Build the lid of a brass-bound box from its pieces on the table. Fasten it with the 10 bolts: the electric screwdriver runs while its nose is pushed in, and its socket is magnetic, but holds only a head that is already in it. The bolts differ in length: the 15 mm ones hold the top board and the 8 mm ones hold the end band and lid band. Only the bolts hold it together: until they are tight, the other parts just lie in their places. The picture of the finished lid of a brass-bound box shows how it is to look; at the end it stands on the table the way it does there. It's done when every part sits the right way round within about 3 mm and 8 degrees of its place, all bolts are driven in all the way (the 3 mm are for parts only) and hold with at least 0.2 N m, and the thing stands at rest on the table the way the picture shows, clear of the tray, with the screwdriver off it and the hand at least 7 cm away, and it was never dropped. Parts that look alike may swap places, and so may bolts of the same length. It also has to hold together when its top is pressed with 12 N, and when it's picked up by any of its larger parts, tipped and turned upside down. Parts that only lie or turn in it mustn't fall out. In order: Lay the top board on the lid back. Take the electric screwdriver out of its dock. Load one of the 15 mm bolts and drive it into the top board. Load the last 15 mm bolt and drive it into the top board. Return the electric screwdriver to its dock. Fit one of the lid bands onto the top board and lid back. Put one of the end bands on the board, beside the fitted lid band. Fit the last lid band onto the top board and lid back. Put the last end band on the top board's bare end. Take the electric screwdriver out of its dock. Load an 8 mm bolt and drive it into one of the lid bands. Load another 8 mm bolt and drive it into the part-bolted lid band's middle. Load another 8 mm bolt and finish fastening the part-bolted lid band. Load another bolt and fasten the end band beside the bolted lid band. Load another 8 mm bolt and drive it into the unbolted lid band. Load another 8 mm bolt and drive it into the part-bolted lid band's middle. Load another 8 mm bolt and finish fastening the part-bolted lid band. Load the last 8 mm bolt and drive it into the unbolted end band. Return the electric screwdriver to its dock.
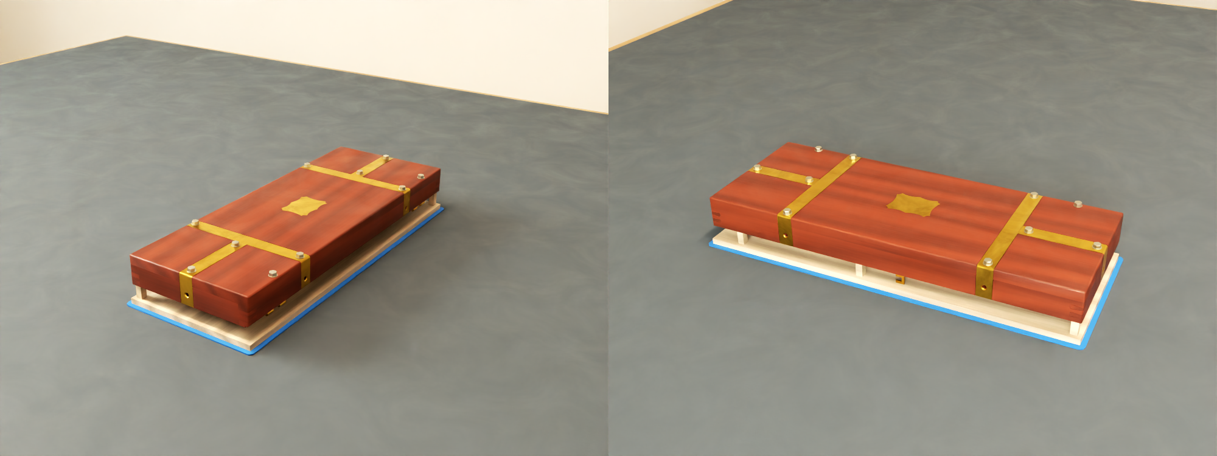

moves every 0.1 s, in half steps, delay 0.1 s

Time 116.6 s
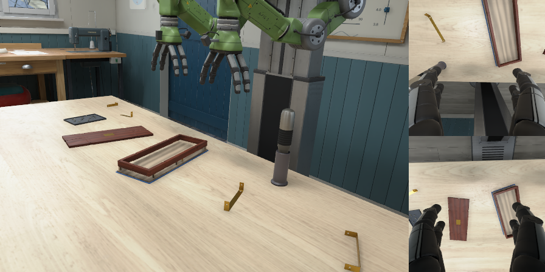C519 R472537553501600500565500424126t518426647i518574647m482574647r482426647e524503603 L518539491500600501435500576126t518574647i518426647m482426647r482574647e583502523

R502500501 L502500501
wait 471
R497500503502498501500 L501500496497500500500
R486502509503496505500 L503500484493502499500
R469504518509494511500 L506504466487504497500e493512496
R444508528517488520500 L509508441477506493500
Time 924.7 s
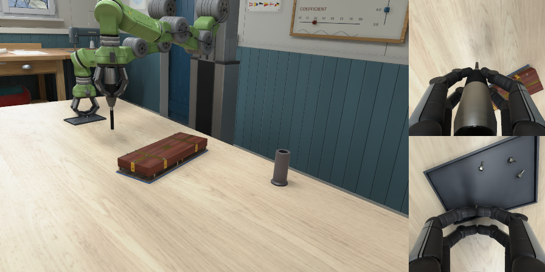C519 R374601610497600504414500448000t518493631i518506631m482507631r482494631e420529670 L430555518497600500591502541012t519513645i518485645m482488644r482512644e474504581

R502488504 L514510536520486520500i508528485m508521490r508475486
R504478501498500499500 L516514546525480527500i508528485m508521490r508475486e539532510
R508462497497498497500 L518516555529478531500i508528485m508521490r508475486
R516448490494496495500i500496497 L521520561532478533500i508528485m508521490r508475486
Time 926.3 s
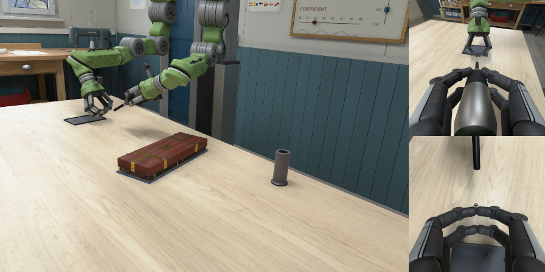C519 R402592584547582468442501419000t518493631i518506631m482507631r482494631e417529667 L439568558428549549556500583012t519513645i518486645m482488644r482512644e503527601

Li508527485m508522489r508476486
R503502503 Li508527485m508522489r508476486
Li508527485m508522489r508475486
Li508527485m508522489r508475486
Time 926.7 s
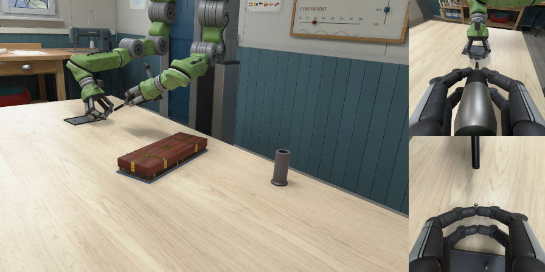C519 R403595583549580466443500418000t518493631i518506631m482507631r482494631e416530666 L439568558428549549556500583012t519513645i518486645m482488644r482512644e503527601

Li508527485m508522489r508475486
Li508527485m508522489r508476486
Li508527485m508522489r508476486
Li508527485m508522489r508476486
Li508527485m508522489r508475486
Li508527485m508522489r508475486
Li508527485m508522489r508476486
Li508527485m508522489r508476486
Li508527485m508522489r508476486
Li508527485m508522489r508475486
Li508527485m508522489r508475486
Li508527485m508522489r508476486
Li508527485m508522489r508476486
Li508527485m508522489r508476486
Li508527485m508522489r508476486
Li508527485m508522489r508476486
Li508527485m508522489r508476486
L500496503i508527485m508522489r508476486
L493494508500498494500i508527485m508522489r508476486
L485492514498496490500i508527485m508522489r508476486e494506513
L477490520495496485500i508527485m508522489r508476486
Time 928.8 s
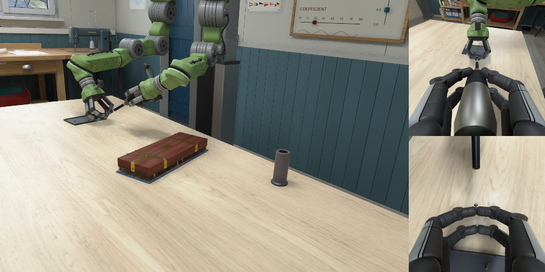C519 R403595583549580466443500418000t518493631i518506631m482507631r482494631e416531666 L439568558428550549556499583012t519513645i518486645m482488644r482512644e503527602

L473488525496496480500i508527485m508522489r508476486e490512521
Re498494499 L473488525497496482500i508527485m508522489r508476486
R500498503 L475496526497496485500i508527485m508522489r508476486e491518516
Re497492497 L477500520496498489500i508527485m508522489r508476486
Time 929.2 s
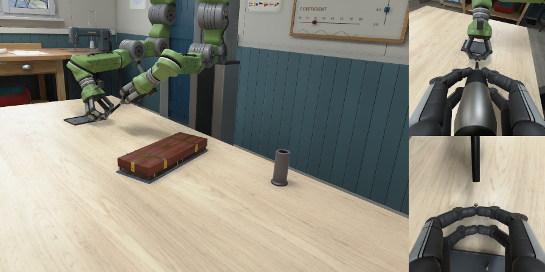C519 R403595583549580466443500418000t518493631i518506631m482507631r482494631e417532666 L433567563434560545553494585012t519513645i518486645m482488644r482512644e501529607

R502502504500500500500 L481512518t497483491i508527485m508522489r508476486e493526508
Re497492497 L485506511i508527485m508522489r508476486
L491510511i508527485m508522489r508476486e497522503
R499492502e497492497 L493500505i508527485m508522489r508476486
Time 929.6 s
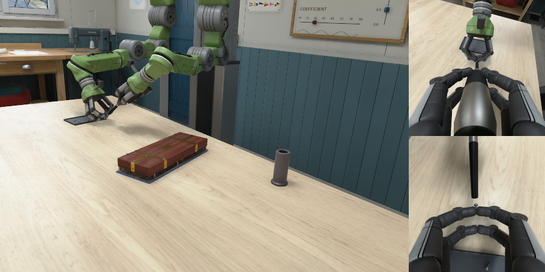C519 R403595583549581466443500418000t518493631i518506631m482507631r482494631e417532666 L429570566437564544552493585012t519513645i518486645m482488644r482512644e500533609

L498502506i508527486m508522489r508476486e498516499
Li508527486m508522489r508476486
Li508527486m508522489r508476486
Li508527486m508522489r508476486
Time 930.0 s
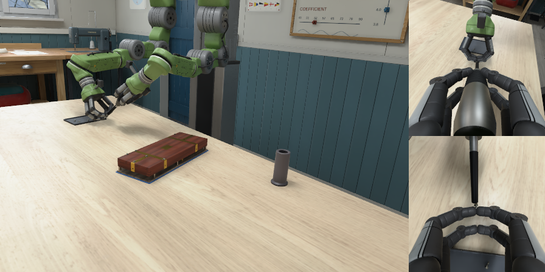C519 R402595583549581466443500418000t518493631i518506631m482507631r482494631e417532666 L428570567437564544552493585011t519513645i518486645m482488644r482512644e500536609

Li508527486m508522489r508476486
Li508527486m508522489r508476486
L500498503i508527486m508522489r508476486
Li508527486m508522489r508476486
Li508527486m508522489r508476486
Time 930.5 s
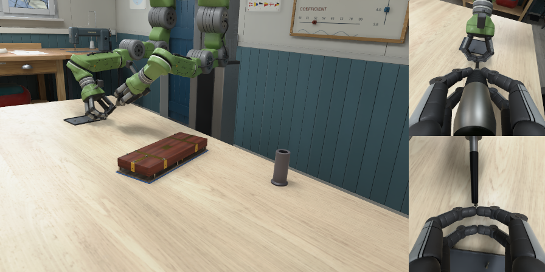C519 R402594583549580466443500418000t518493631i518506631m482507631r482494631e417531666 L428570566437564544552493585011t519513645i518486645m482488644r482512644e500536609

Li508527486m508522489r508476486
Li508527486m508522489r508476486
Li508527486m508522489r508476486
Li508527486m508522489r508476486
Li508527486m508522489r508476486
Li508527486m508522489r508476486
Li508527486m508522489r508476486
Li508527486m508522489r508476486
Li508527486m508522489r508476486
L499498502i508527486m508522489r508476486
Li508527486m508522489r508476486e497512497
L499498502i508527486m508522489r508476486
Li508527486m508522489r508476486
L499496502i508527486m508522489r508476486e498510499
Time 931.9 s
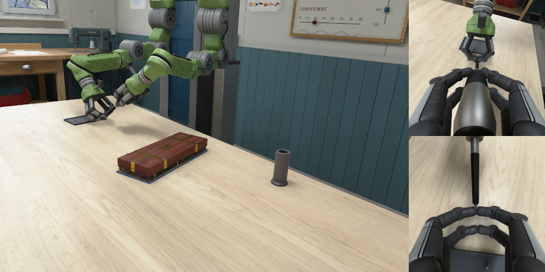C519 R402595583549581466443500418000t518493631i518506631m482507631r482494631e417533666 L427571566437564544552493585011t519513645i518486645m482488644r482512644e499538608

Re498494496 L500498503501496498500i508527486m508522489r508476486
L500498503507492495500i508527486m508522489r508476486e498510499
L500496503507492495500i508527486m508522489r508476486
L500500503i508527486m508522489r508476486
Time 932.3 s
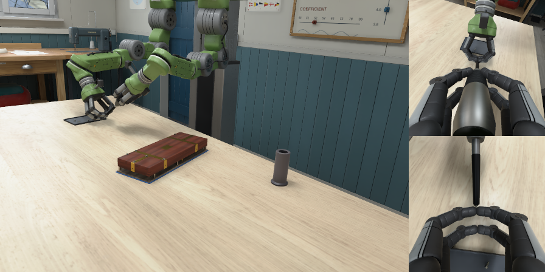C519 R402594583549580466443500418000t518493631i518506631m482507631r482494631e417532666 L427570566436564543549491586011t519513645i518486645m482488644r482512644e499539608

L499494502495504503500i508527485m508522488r508476486e497514495
Re498494496 L502498504486514509500i508527485m508522488r508476486
L500498506485516511500i508527485m508523488r508476486
L500494503488512508500i508527486m508522489r508476487
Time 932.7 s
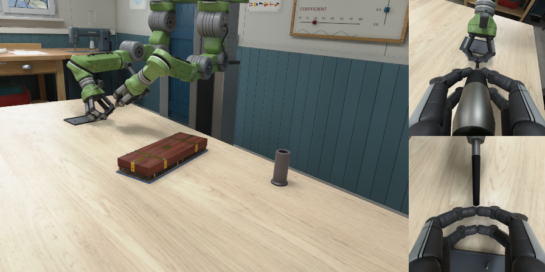C519 R402595583549581466443500418000t518493631i518506631m482507631r482494631e417533666 L427571567437564544552494585011t519513645i518486645m482488644r482512644e499542608

L500500506497502500500i508527486m508522489r508476486
L499498504508490494500i508527486m508522489r508476486
L500498503511488494500i508527486m508522489r508476487
L500498503i508527486m508523489r508476487
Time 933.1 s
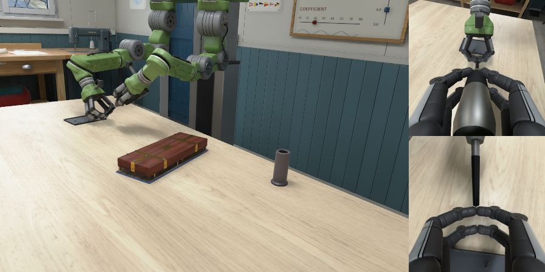C519 R402595583549580466443500418000t518493631i518506631m482507631r482494631e417532666 L427571567437564543554496584011t519513645i518486645m482488644r482512644e499541609

Li508527486m508523489r508476487
Li508527485m508523488r508476486
L502496501i508527486m508523488r508476486
L504494501i508527486m508523488r508476486
L507490498i508527486m508523488r508476486
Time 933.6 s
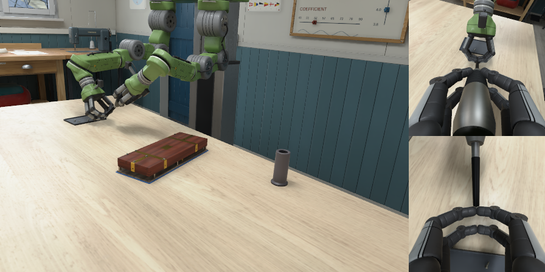C519 R402594583549580466443500418000t518493631i518506631m482507631r482494631e417532666 L427571567436564543551493585011t519513645i518486645m482488644r482512644e499541609

L510486495i508527486m508523488r508476486
L512484495i508527486m508523488r508476486
R502500501t500502499 L514484493i508527486m508523488r508476486e499498492
L514486493i508527486m508523488r508476486
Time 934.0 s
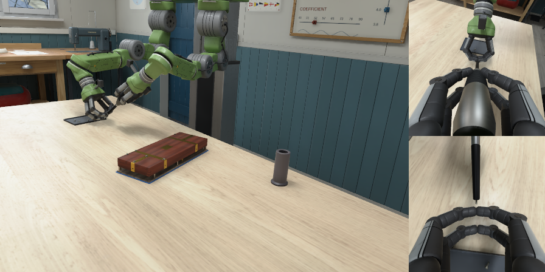C519 R402595583549580466443500418000t518494630i518505630m482507631r482494631e417532666 L429569565436564543551494586011t519513645i518486645m482488644r482512644e500540608

L511488496i508527486m508523488r508476486
Li508527486m508523488r508476486
Li508527486m508523488r508476486
Li508527486m508523488r508476486
L502496501i508527486m508523488r508476486
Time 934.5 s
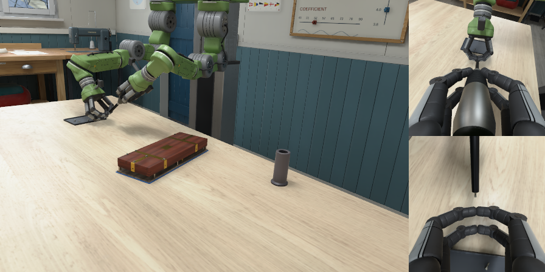C519 R403595583549580466443500418000t518494630i518505630m482507631r482494631e417532666 L430567564436564543551493585011t519513645i518486645m482488644r482512644e500540607

Li508527486m508523488r508476486
Li508527486m508523488r508476486
Li508527486m508523488r508476486
Li508527486m508523488r508476486
Li508527486m508523488r508476486
Li508527486m508523488r508476486
Li508527486m508523488r508476486
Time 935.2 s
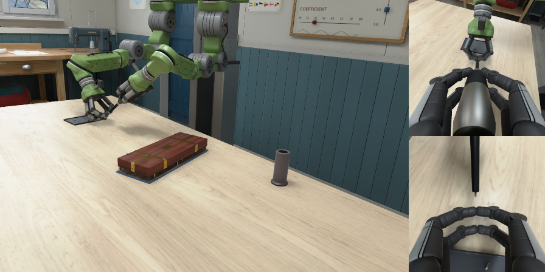C519 R403595583549580466443500418000t518494630i518505630m482507631r482494631e417532666 L431567564436564543551493585011t519513645i518486645m482488644r482512644e500540607

Li508527486m508523488r508476486
Li508527486m508523488r508476486
Li508527486m508523488r508476486
Li508527486m508523488r508476486
Li508527486m508523488r508476486
Li508527486m508523488r508476486
Li508526486m508523488r508476486
Li508526486m508523488r508476486
Li508527486m508523488r508476486
Li508527486m508523488r508476486
Li508526486m508523488r508476486
Li508526486m508523488r508476486
Li508526486m508523488r508476486
Li508526486m508523488r508476486
Li508526486m508523488r508476486
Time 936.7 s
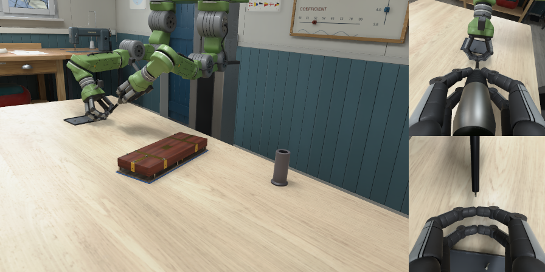C519 R403595583549580466443500418000t518494630i518505630m482507631r482494631e417532666 L431567564436564543551493585011t519513645i518486645m482488644r482512644e500540607

Li508526486m508523488r508476486
Li508526486m508523488r508476486
Lt497483492i508526486m508523488r508476486
Li508526486m508523488r508476486
Li508526486m508523488r508476486
Li508526486m508523488r508476487
Li508526486m508523488r508476487
Li508526486m508523487r508476486
Li508526486m508523487r508476486
Li508526486m508523487r508476486
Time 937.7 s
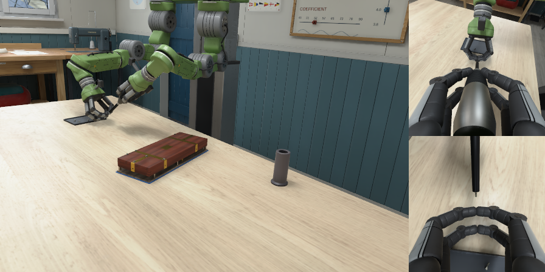C519 R403595583549580466443500418000t518494630i518505630m482507631r482494631e417532666 L431567564436564543551493585012t519513645i518486645m482488644r482512644e500540607

Li508526486m508523488r508476486
R500500503 L500498503i508526486m508523488r508476486
Re497492497 Li508526486m508523488r508476486e498490499
Re497484497 Li508526486m508523488r508476486
Re495480496 Li508526486m508523488r508476486e500482500
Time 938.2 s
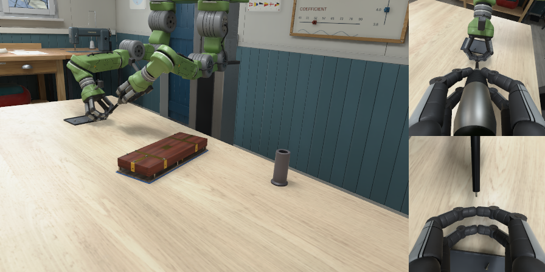C519 R402595583549580466443500418000t518494630i518505630m482507631r482494631e417532666 L430567564436564543551493586012t519513645i518486645m482488644r482512644e500539607

Re497482495 Li508526486m508523488r508476486
Re497478495 Li508526486m508523488r508476486e500480500
Re497478495 Li508526486m508523488r508476486e500478500
Re495476493 Li508526486m508523488r508476486e500478500
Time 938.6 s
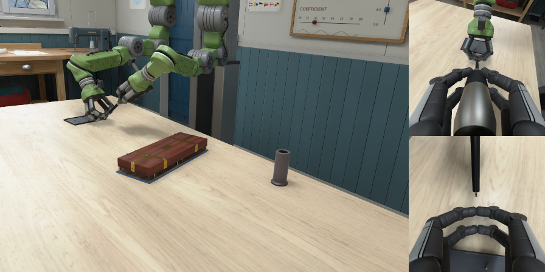C519 R402595583549580466443500418000t518494630i518505630m482507631r482494631e416527665 L430567564436563543552493585012t519513645i518486645m482488644r482512644e500535607

Re495474493 Li508526486m508523488r508476486e500478500
Re495474493 L503498503498500499500i508526486m508523488r508476486e498476499
Re495474493 Li508526486m508523488r508476486e498476499
Re495476493 L502496504i508526486m508523488r508476486e498476499
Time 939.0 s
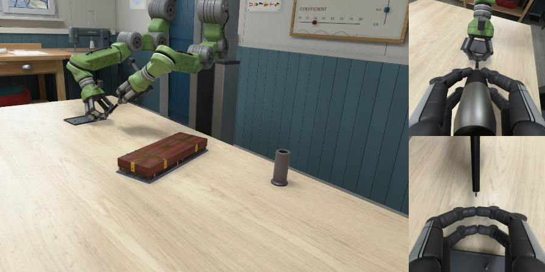C519 R402595583549580466443500418000t518494630i518505630m482507631r482494631e415522664 L430567564436564543552493585012t519513645i518486645m482488644r482512644e500530608

Re495476493 L500494503i508526486m508523488r508476486e498476499
Re495478493 Li508526487m508523488r508476487
Re495480493 Li508526487m508523488r508476487
R500496503 Li508526486m508523488r508476486
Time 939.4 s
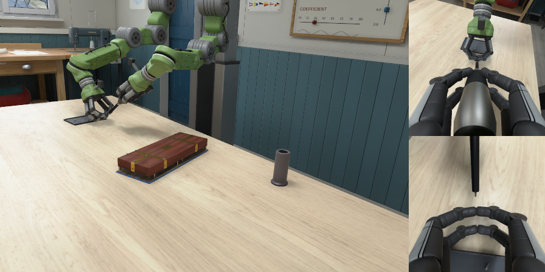C519 R402595583549580466443500418000t518494630i518505630m482507631r482494631e414516662 L430567564436564543552493585012t519513645i518486645m482488644r482512644e500525608

Re497488497 Li508526486m508523488r508476486e498490496
L500494503i508526486m508523487r508476486
Li508526487m508523488r508476487
Li508526487m508523488r508476487
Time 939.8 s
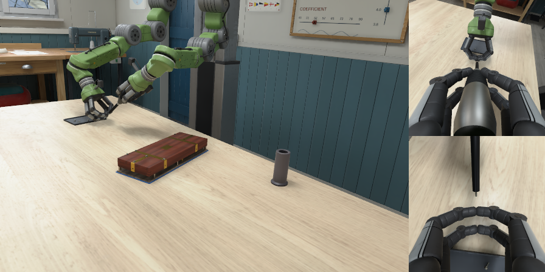C519 R402595583549580466443500418000t518494630i518505630m482507631r482494631e413514662 L430567564436564543551493586012t519513645i518486645m482488644r482512644e500523608

Li508526487m508523488r508476487
Li508526486m508523487r508476486
Li508526486m508523487r508476486
Li508526487m508523488r508476487
Li508526487m508523488r508476487
Li508526487m508523488r508476487
Li508526487m508523488r508476487
Li508526487m508523488r508476487
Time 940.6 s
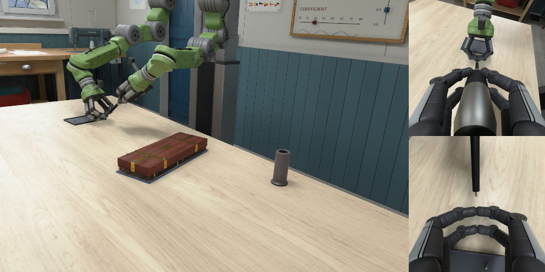C519 R402595583549580466443500418000t518494630i518505630m482507631r482494631e413514662 L430567564436564543551493586012t519513645i518486645m482488644r482512644e500523608

Li508526487m508523488r508476487
Li508526487m508523488r508476487
Li508526487m508523488r508476487
Li508526487m508523488r508476487
Li508526487m508523488r508476487
Li508526487m508523488r508476487
Li508526487m508523488r508476487
Li508526487m508523488r508476487
Li508526487m508523488r508476487
Li508526487m508523488r508476487
Li508526487m508523488r508476487
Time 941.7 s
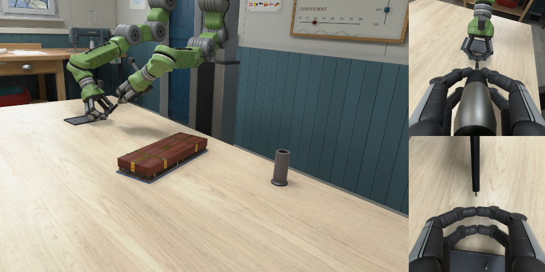C519 R402595583549580466443500418000t518494630i518505630m482507631r482494631e413514662 L430567564436564543551493586012t519513645i518486645m482488644r482512644e500523608

Li508526487m508523488r508476487
Li508526487m508523488r508476487
Li508526487m508523488r508476487
Li508526487m508523488r508476487
R499492504499498502500t500501499i500498498r500503498 L506496500i508526487m508523488r508476487
R496480505500496506500t500498499i500502499m500500499r500499499e505504504 L512492492498500496500i508526487m508523488r508476487
R487464502499492513500t500495500i500506500m500504500r500495500e508506507 L524488478497500492500i508526487m508523488r508476487
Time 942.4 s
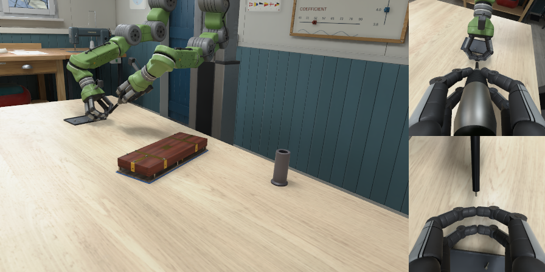C519 R402594583549581466443500418000t518494630i518505630m482507631r482494631e414514662 L431567564436564543551493586012t519513645i518486645m482488644r482512644e500523608

R476446503500486518500t500494501i500507501m500505500r500494500e508504507 L540484466494500489500i508526487m508523488r508476487
R465438504501478527500t500496501e504502501 L553482454491502486500i508526487m508523488r508476487
R454442505500472537500e502500494 L558480445490502484500i508526487m508523488r508476487
R441456504502464544500 L560478440490500481500i508526486m508523488r508476486
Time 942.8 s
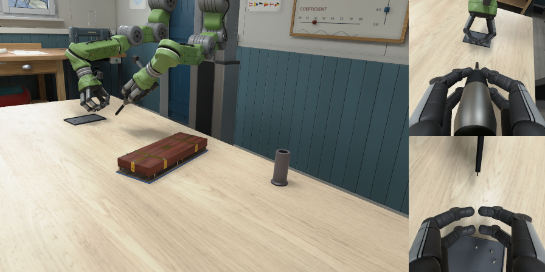C519 R397585583540587471452492412007t518489631i518511631m482511630r482489631e416515664 L439565556442570541551493585012t519513645i518486645m482488644r482512644e501520604

R432474505505458549500 L561476442490500481500i508526486m508523488r508476486
R431496506508456549500 L561478445489502480500i508526487m508523488r508476487
R434520506510458546500 L561480445489502480500i508526487m508523488r508476487
R442540506511464542500 L561480445490500481500t497482491i508526487m508523488r508476487
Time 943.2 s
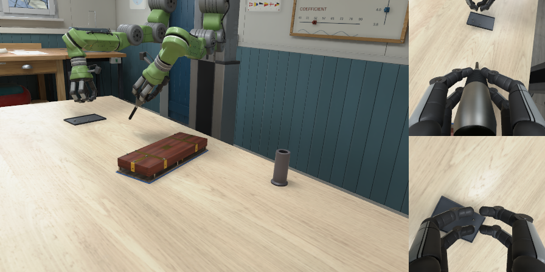C519 R383579584515597481484484403008t518488631i518512631m482512631r482488631e416514660 L452562543452580536551492586012t519513645i518486645m482488644r482512644e501514595

R455558503511470533500 L560480443489500482500i508526487m508523488r508476487
R469560502507478525500 L560478443487502481500i508526487m508523488r508476487
R478554504504484517500 L560476443489502480500i508526487m508523488r508476487
R488540505501490511500 L560474446490500481500i508526487m508523488r508476487
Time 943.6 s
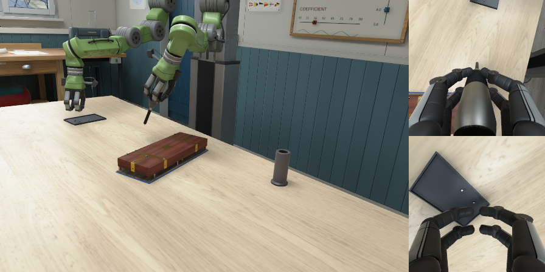C519 R372590584495599491510491401008t518488631i518512631m482512631r482488631e415517656 L465558530464589530551492586012t519513645i518486645m482488644r482512644e502508587

R496524505 L561476447489500482500i508526487m508523488r508476487
R502510504 L555482452489502482500i508526487m508523488r508476487
L544492461491500486500i508526486m508523488r508476487
L529504475492500491500i508526486m508523488r508476487
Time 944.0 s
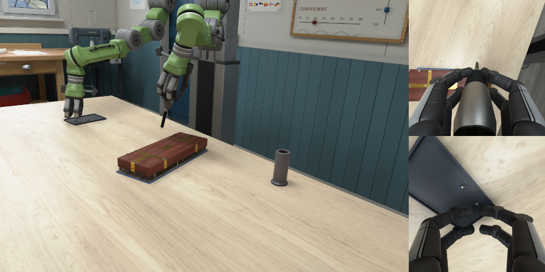C519 R370597585491599491515492401008t518488631i518512631m482512631r482488631e415519656 L479555517477594524550491586012t519513645i518486645m482488644r482512644e504503579

R500500503 L515514489i508526487m508523488r508476487
L504514498497500497500i508526487m508523488r508476487
L502510504i508526487m508523488r508476487
Li508526487m508523488r508476487
